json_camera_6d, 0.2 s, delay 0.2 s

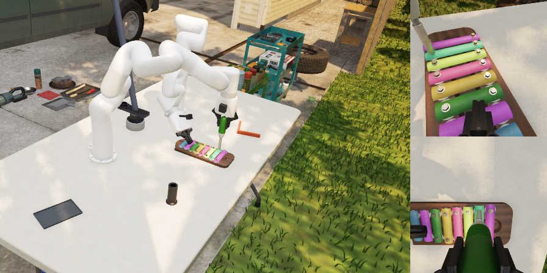R 90 -68 1824, -11 84 54, 90 32 -31, 35. L -84 14 1901, 51 84 -19, -70 27 -66, 0. Camera 1010, 12 -86 -49
{"right": {"position": [0.090, -0.068, 1.824], "rotation": [0.429, -0.445, 0.786, 0.896, 0.318, -0.310], "gripper": 0.035}, "left": {"position": [-0.084, 0.014, 1.901], "rotation": [0.501, -0.467, -0.729, -0.703, 0.272, -0.657], "gripper": 0.000}}

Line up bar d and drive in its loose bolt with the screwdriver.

{"right": {"position": [0.089, -0.062, 1.827], "rotation": [0.429, -0.444, 0.787, 0.897, 0.312, -0.313], "gripper": 0.026}, "left": {"position": [-0.084, 0.017, 1.905], "rotation": [0.504, -0.458, -0.732, -0.703, 0.275, -0.656], "gripper": 0.001}}
